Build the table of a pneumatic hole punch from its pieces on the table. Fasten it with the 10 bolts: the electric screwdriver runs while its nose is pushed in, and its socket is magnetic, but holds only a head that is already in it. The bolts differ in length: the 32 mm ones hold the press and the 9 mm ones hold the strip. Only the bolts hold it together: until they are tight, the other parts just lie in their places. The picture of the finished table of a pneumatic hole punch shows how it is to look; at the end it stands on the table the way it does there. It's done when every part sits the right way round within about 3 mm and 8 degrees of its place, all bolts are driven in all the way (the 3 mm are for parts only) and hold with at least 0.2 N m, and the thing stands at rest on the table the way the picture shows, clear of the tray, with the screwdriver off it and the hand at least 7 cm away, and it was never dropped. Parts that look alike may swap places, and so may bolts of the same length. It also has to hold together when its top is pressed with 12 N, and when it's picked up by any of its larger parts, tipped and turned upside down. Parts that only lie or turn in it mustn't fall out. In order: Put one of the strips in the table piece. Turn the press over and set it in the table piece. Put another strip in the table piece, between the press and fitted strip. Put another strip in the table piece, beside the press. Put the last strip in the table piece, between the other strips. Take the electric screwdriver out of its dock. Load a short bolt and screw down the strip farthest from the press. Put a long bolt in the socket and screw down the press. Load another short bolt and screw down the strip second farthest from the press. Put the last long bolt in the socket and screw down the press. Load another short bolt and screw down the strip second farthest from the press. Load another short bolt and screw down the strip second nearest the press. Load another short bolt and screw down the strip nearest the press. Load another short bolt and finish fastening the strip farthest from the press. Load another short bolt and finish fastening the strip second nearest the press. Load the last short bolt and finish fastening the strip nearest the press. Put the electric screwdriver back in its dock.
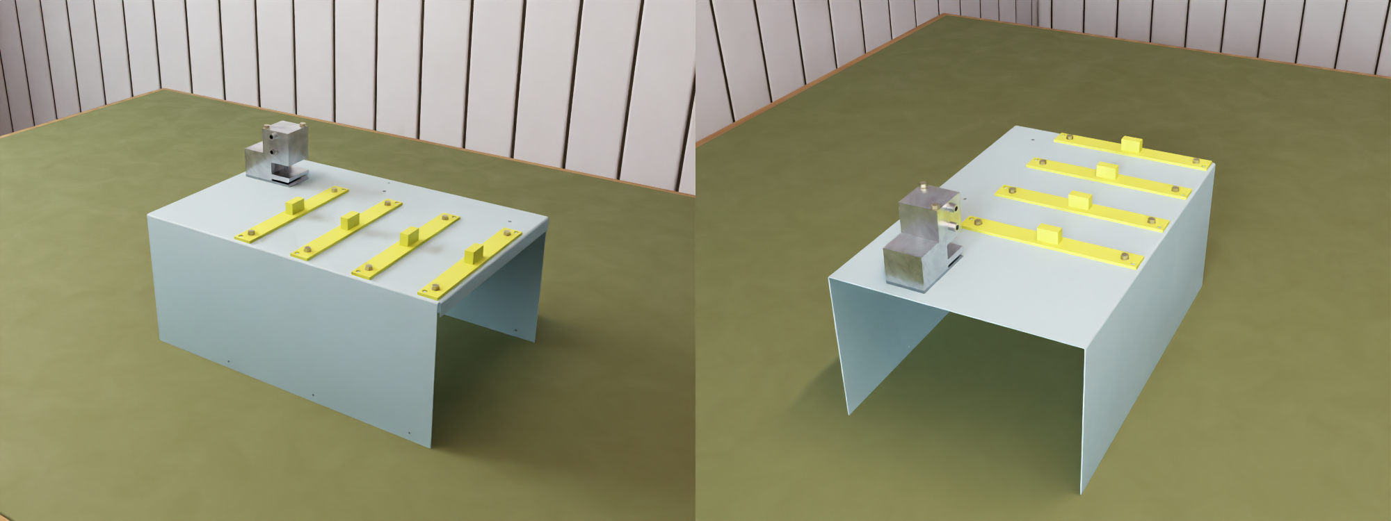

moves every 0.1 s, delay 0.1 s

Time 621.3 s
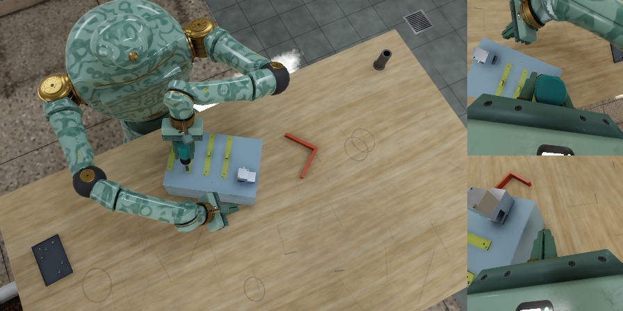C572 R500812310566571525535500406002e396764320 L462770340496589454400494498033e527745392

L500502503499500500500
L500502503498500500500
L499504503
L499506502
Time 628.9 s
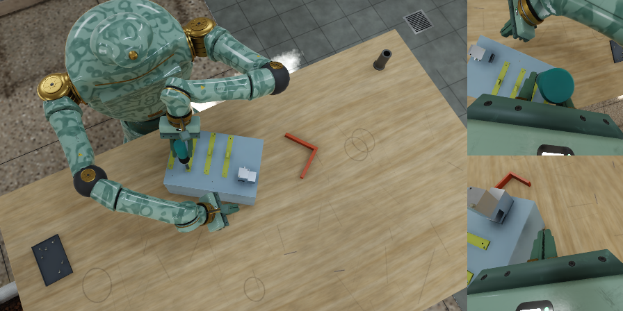C572 R501812310566571525535500406002e396764321 L460772342497588452400495497035e527744392

hold
L497497501
L497496501
hold
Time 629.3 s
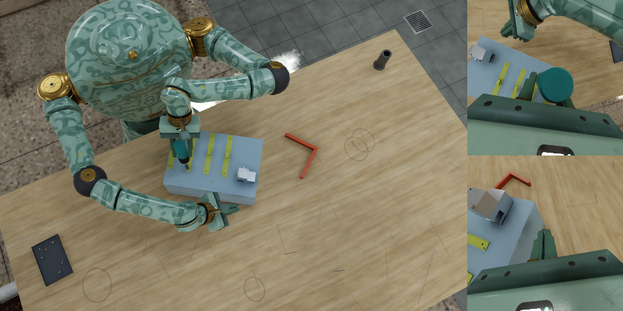C572 R501812310566571525535500406002e396764321 L460772342497588452400495498034e527744392

hold
hold
hold
hold
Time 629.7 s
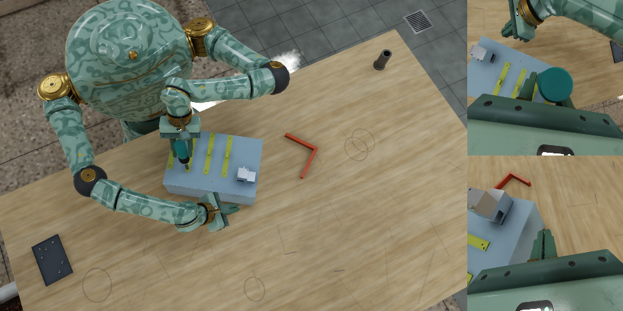C572 R501812310566571525535500406002e396764321 L460772342497588452400496497034e527744392

hold
hold
hold
hold
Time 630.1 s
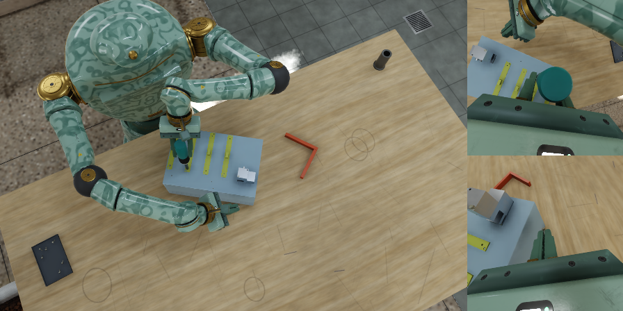C572 R501812310566571525535500406002e396764321 L460772342498588452400496497033e527744392

hold
hold
hold
hold
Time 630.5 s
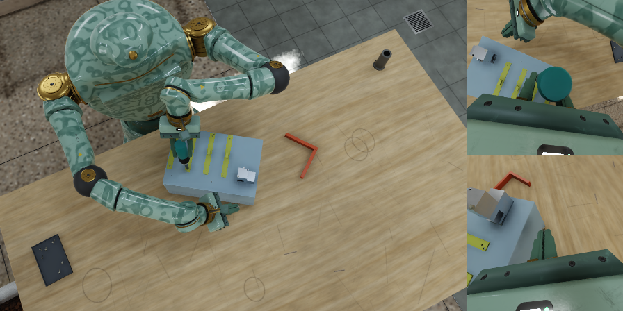C572 R501812310566571525535500406002e396764321 L460771342498588452400496497033e527743392

hold
hold
hold
hold
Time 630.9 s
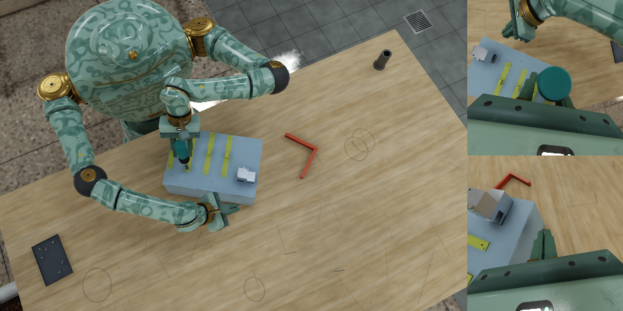C572 R501812310566571525535500406002e396764321 L460771342498588452400496497033e527743392

hold
hold
hold
hold
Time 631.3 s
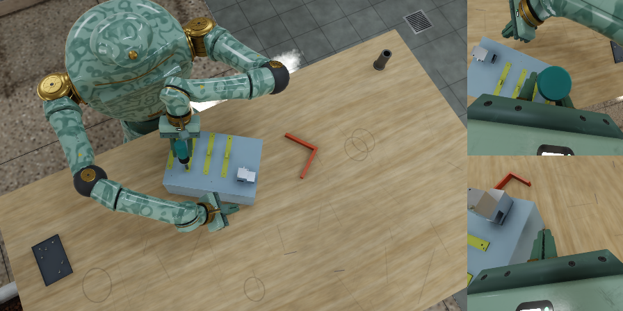C572 R501812310566571525535500406002e396764321 L460771342498588452400496498033e527743392

hold
hold
hold
hold
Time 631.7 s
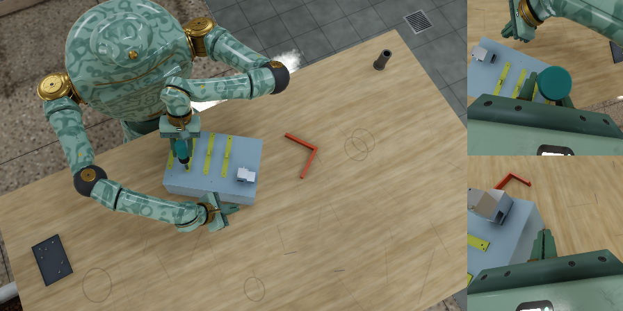C572 R501812310566571525535500406002e396764321 L460771342498588452400496498033e527744392

hold
hold
hold
hold
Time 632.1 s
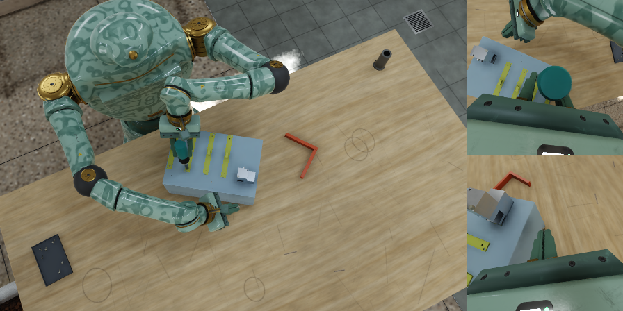C572 R501812310566571525535500406002e396764321 L460771342498588452400496498034e527744392

hold
hold
hold
hold
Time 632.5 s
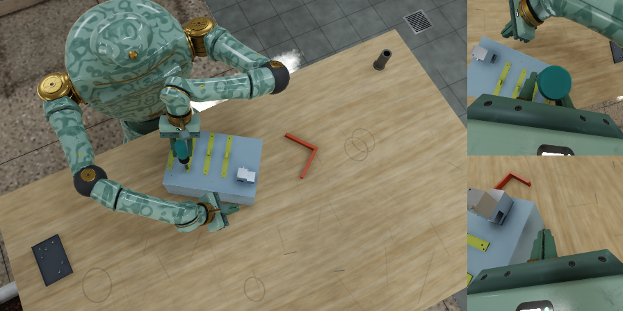C572 R501812310566571525535500406002e396764321 L460771342497588452400496498033e527744392

hold
hold
hold
hold
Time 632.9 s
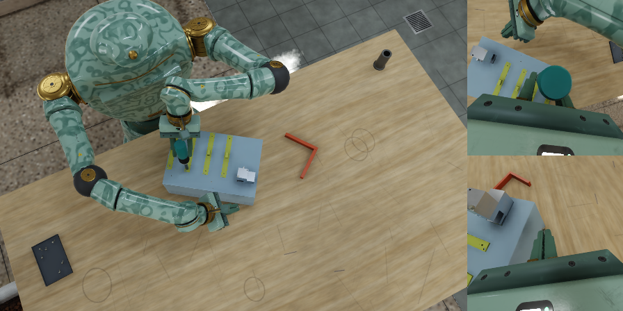C572 R501812310566571525535500406002e396764321 L460771342498588452400496497033e527743392

hold
hold
hold
hold
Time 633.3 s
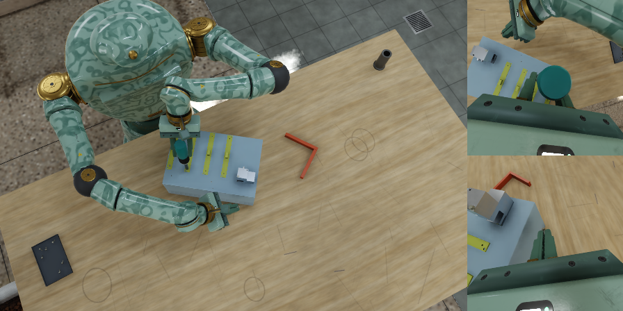C572 R501812310566571525535500406002e396764321 L460771342497588452400496498034e527744392

hold
hold
hold
hold
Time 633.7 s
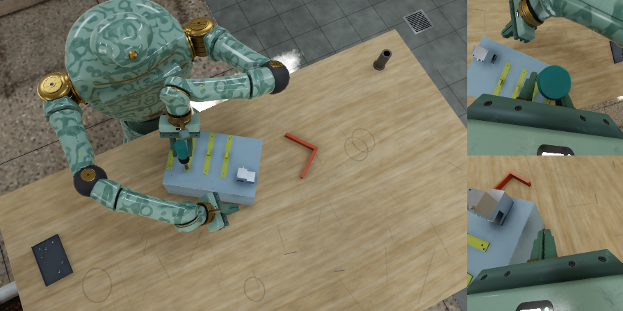C572 R501812310566571525535500406002e396764321 L460771342497587452400496498034e527744392

hold
hold
hold
hold
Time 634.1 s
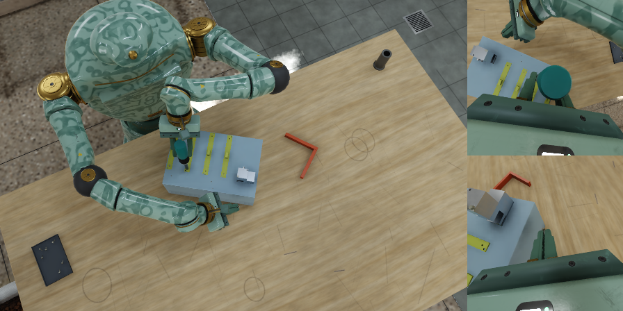C572 R501812310566571525535500406002e396764321 L460771342497587451400495498034e527744392

hold
hold
hold
hold
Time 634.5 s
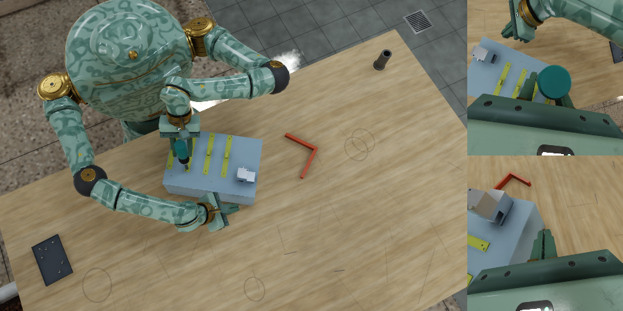C572 R501812310566571525535500406002e396764321 L460771342498587452400496497033e527744392

hold
L496500500
L497499500500500502500
L497500500500500501514e500504498
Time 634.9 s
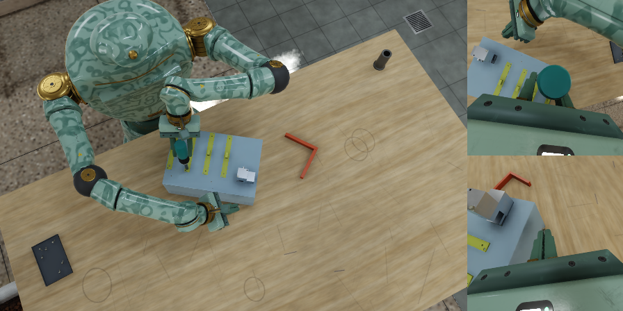C572 R501812310566571525535500406002e396764321 L460771342498587451400496497033e527743392

L497499500500500500508
L498499500
hold
hold
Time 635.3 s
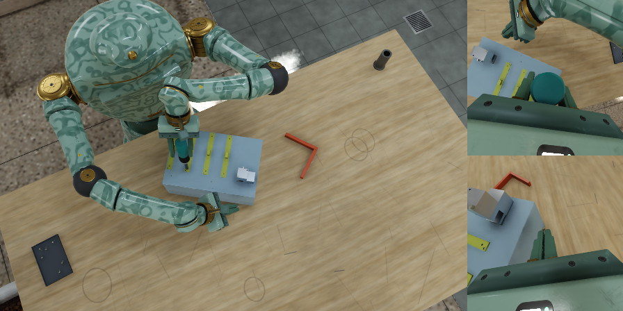C572 R500812310566571525535500406002e396764321 L460771342498587452400496497041e526744392

hold
hold
L499499500
L499499498
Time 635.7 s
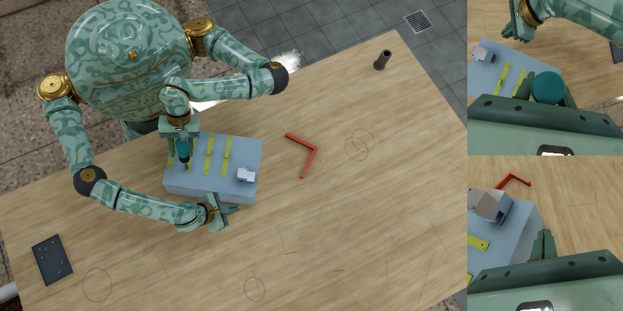C572 R500812310566571525535500406002e396764321 L460771342498587452400496497041e527744392

L499498497
L499498496501500499500
L500498496
L499498496
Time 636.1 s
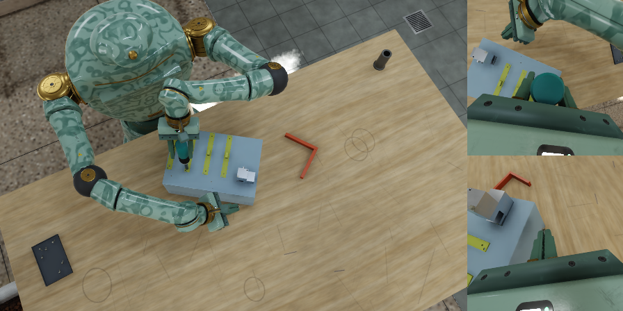C572 R500812310566571525535500406002e396764321 L460771340499588453400497497041e526744391

hold
L499499499
L499499500500500499460
L499499500500500499460
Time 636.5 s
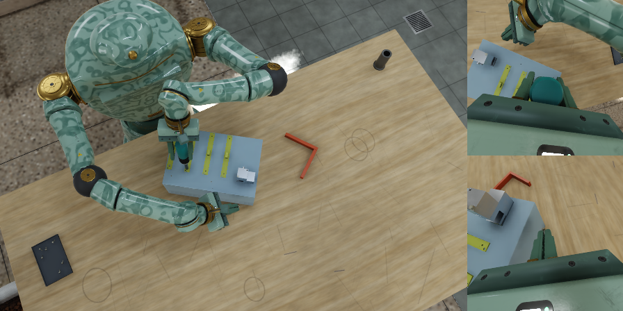C572 R500812310566571525535500406002e396764321 L460770340498588452400497497041e525744391

L498499501500500500490
L498499501500501501490
L498499501500501501467
hold
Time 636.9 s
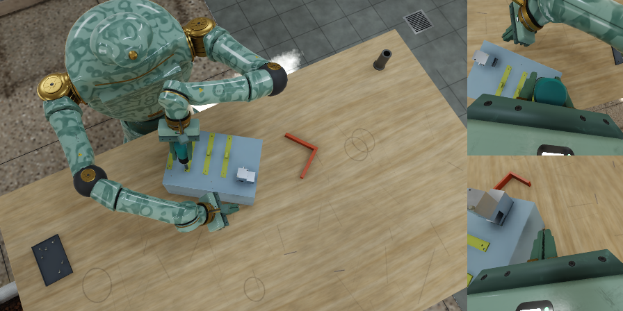C572 R501812310566571525535500406002e396764321 L460770340499588452400497498033e525743391

hold
hold
hold
hold
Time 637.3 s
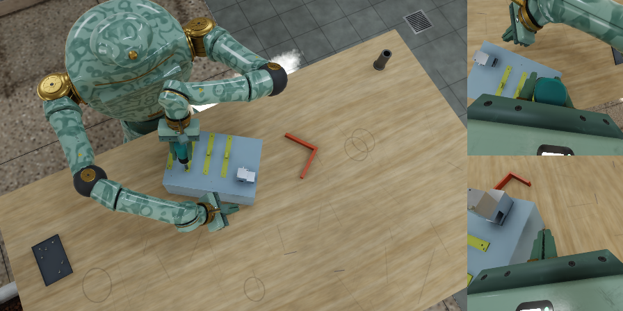C572 R500812310566571525535500406002e396764321 L460770339499588452400498498033e525744391

hold
L498499501
hold
hold
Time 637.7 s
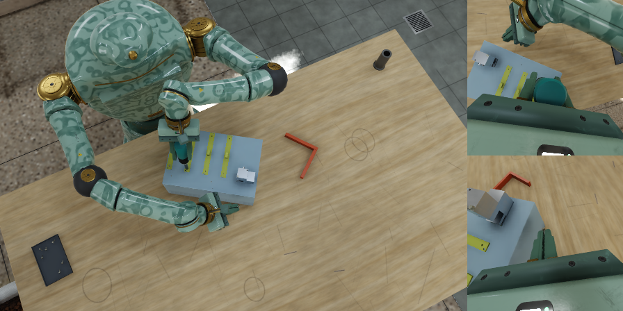C572 R500812310566571525535500406002e396764321 L460770339499588452400498498033e525743391

hold
hold
hold
hold
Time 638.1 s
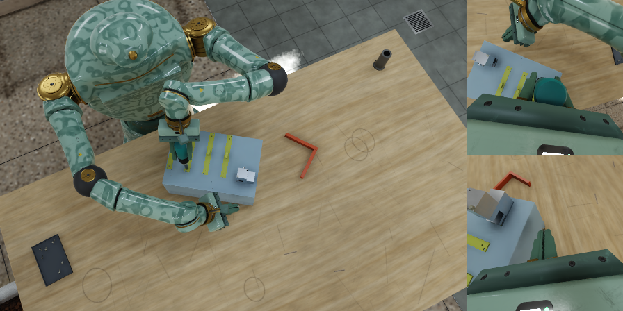C572 R500812310566571525535500406002e396764321 L460770339499588452400497498033e525744391

L497500501501500500500
L498499501
hold
hold
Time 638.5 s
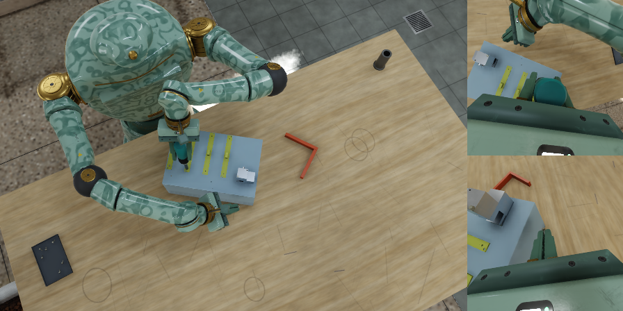C572 R501812310566571525535500406002e396764321 L460770339499588452400497498032e525743391

hold
hold
hold
hold
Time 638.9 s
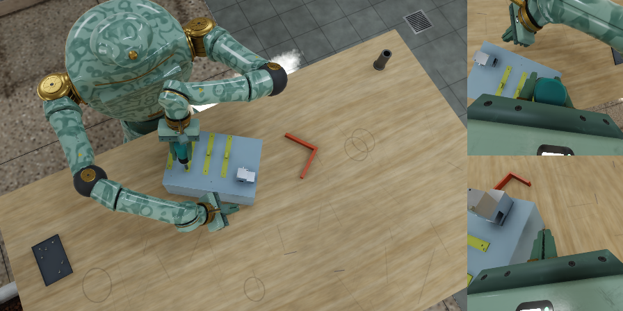C572 R501812310566571525535500406002e396764321 L460770339499588452400497498033e525743391

hold
hold
hold
hold
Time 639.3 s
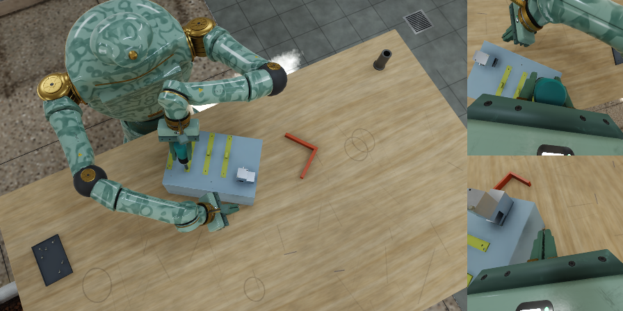C572 R500812310566571525535500406002e396764321 L460770339499588452400498498033e525743390

hold
hold
hold
hold
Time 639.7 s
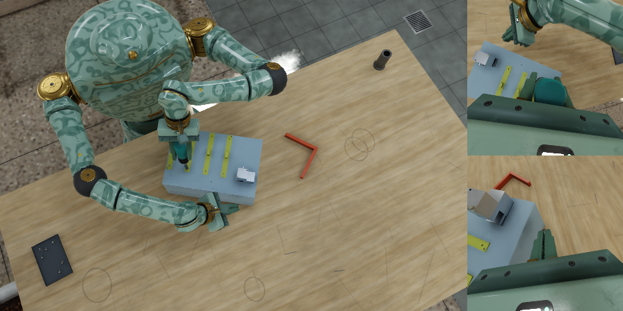C572 R500812310566571525535500406002e396764321 L460770339499588452400498498033e525743391

hold
hold
hold
L498501501
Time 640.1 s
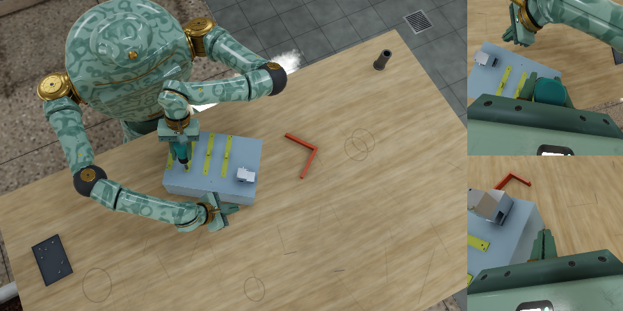C572 R500812310566571525535500406002e396764321 L460770339499588452400498498033e525743391

L499503500500500501500
L499505499499500502500
L499506499
L498507499
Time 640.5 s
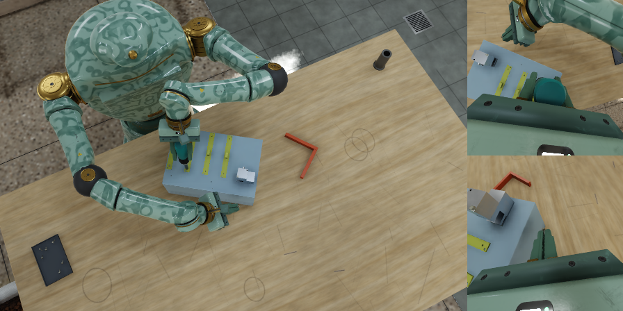C572 R500812310566571525535500406002e396764321 L461771339498588452400497497033e526744391

L497508498499500501500
L497510499
L500510501498501505500
L504509501499501509500
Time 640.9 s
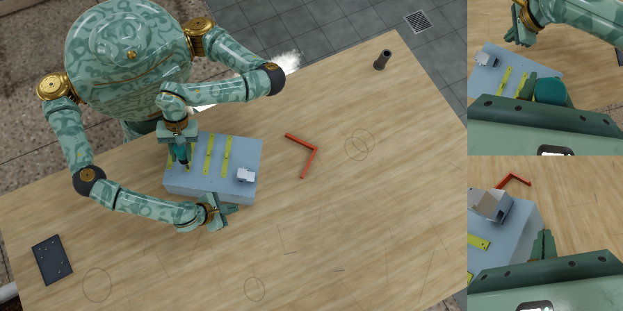C572 R500812310566570525535500406002e396764321 L460771339502587451400501496034e524743390

L507509498501501511500
L509509497501502511500
L511508497500501510500e515529506
L512509497500501510500
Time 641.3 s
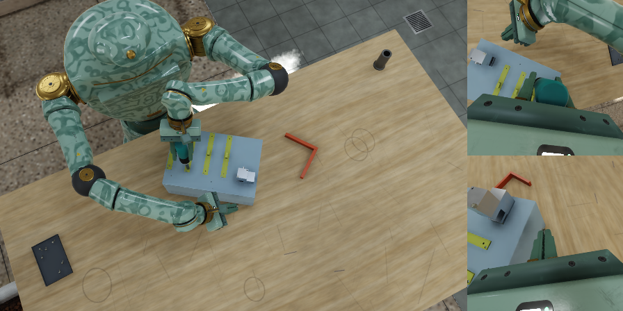C572 R499812310567570525535500406002e396764321 L461771340496587451400494497036e527746392

L513510498500500511500
L513512498500500511500
L513514498500500512500
L515515498500499513500
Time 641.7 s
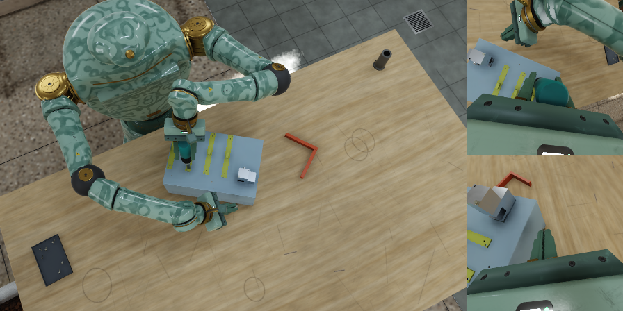C572 R499812310567570525535500406002e396764321 L463770340491587451401489498036e531750394

L515516499500499514500
L504501499500500500500
hold
hold
